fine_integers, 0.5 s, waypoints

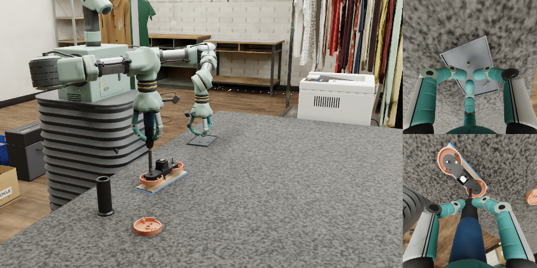R 461 -303 169, 1 2 -100, 14 -99 -2, 22, tips 0 -18 145, 17 3 144, -13 17 144. L 435 168 32, 0 0 -100, -98 -21 0, 13, tips 0 15 133, 13 -7 132, -12 -7 133. Base. Camera 1107 -1359 555, -39 87 -30, 92 40 0
46081,-30332,16850,-31182,-2147,-183,2156,0,-1818,14483,1677,302,14433,-1253,1700,14425,43462,16799,3158,24378,-19787,40,1330,0,1461,13267,1289,-739,13237,-1243,-742,13257,0,0,0

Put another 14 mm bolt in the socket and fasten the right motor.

46168,-30720,16929,-31052,-2128,-164,705,0,492,13167,-1327,-806,12337,1253,-759,12432,43638,16676,3073,24381,-19788,9,1340,0,1470,13271,1297,-751,13231,-1274,-716,13211,1,17,3
